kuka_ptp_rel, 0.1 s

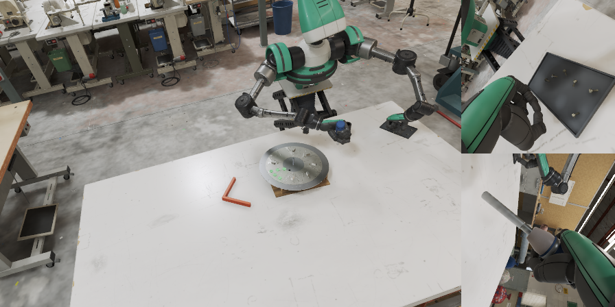R joints 65 52 -48 100 94 -28 -93, 678 -132 166, 90 17 -41, -12 98 16, 0, tips 35 64 103, 20 37 69, 5 36 69, -9 32 65, -21 30 63. L joints 98 34 -94 60 115 -106 -149, 547 211 13, 5 -17 -98, 99 10 3, 0, tips 18 -40 106, 19 -52 108, 7 -45 63, -10 -43 56, -22 -42 51. Torso joints 149. Base. Camera 1562 -770 1064, -75 12 -66, 26 96 -13

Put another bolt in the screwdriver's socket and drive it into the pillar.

R: PTP_REL {A1 0.24, A2 -4.46, A3 0.51, A4 -4.41, A5 3.00, A6 -1.98, A7 -2.25}
L: PTP_REL {A1 -0.98, A2 1.49, A3 1.48, A4 1.88, A5 1.69, A6 2.75, A7 3.74}
